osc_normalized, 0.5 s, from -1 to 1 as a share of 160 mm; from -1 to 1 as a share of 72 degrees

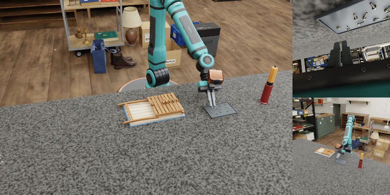R 664 -84 53, 71 -33 -62, 42 91 0, 6. Base. Camera 1378 -928 855, -69 43 -58, 53 85 0

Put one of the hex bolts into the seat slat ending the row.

[0.191, -0.335, 0.055, 0.066, 0.155, 0.014, 1.00, 0.000, 0.000, 0.000]
